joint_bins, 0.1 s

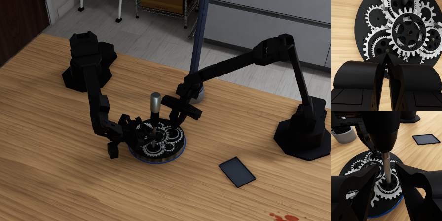R joints 40 45 65 58 87 67, 344 -12 94, -63 57 -52, 66 75 3, 30. L joints 76 22 99 -26 47 -90, 241 24 43, 37 -16 -91, -5 -99 15, 0. Camera 1323 502 1231, -66 -31 -68, -41 91 -1

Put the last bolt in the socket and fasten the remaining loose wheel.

128 116 152 139 105 123 114 128 128 128 128 128 128 0
